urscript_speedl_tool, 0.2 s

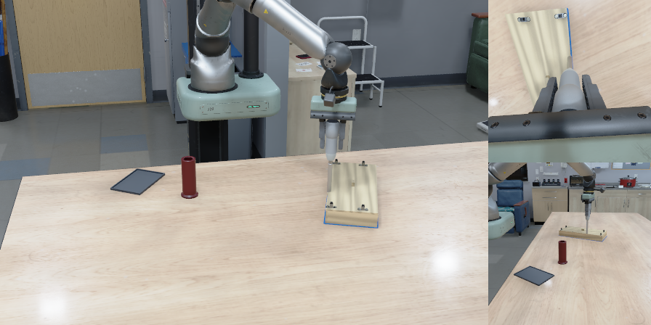R 224 593 1511, 0 100 0, -98 0 17, 35. Base. Camera 771, 0 39 92, 100 0 0

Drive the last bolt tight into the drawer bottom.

speedl(in_tool([0.000, 0.000, 0.000, 0.00, 0.00, 0.00]), a=5)
rq_move(196)
set_base([0.000, 0.000, 0.00])
